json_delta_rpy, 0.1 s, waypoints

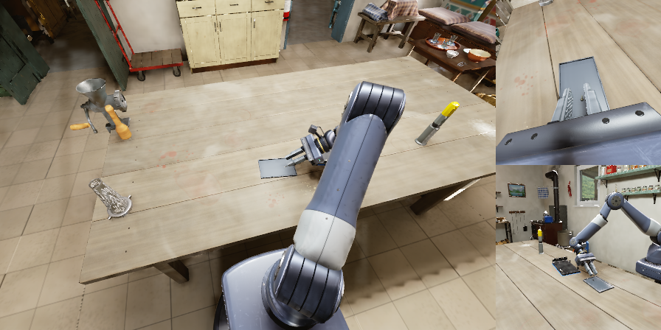R 490 -164 47, 13 81 -57, 99 -11 7, 23. Base. Camera 14 133 690, 60 -16 -78, -25 -97 0

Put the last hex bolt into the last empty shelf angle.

{"arm": {"position": {"x": -0.4, "y": 0.3, "z": -1.3}, "rotation": {"roll": 2.7, "pitch": 1.6, "yaw": -4.1}}, "base": {"forward": 0.0, "left": -0.2, "turn_left": 0.0}}
